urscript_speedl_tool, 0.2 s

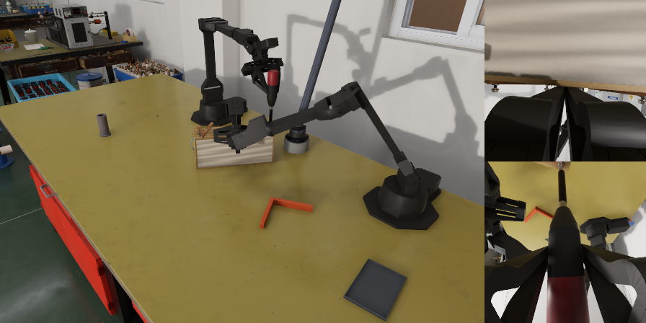R 106 380 1135, 37 67 -65, 87 0 49, 35. L -22 529 1117, -8 31 95, -100 1 -9, 0. Camera 664, 0 50 86, 100 -1 0

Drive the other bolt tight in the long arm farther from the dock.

speedl(in_tool([0.007, -0.001, 0.000, 0.00, 0.00, 0.00]), a=5) # right
rq_move(156) # right
speedl(in_tool([0.000, 0.000, 0.000, 0.00, 0.00, 0.00]), a=5) # left
rq_move(255) # left
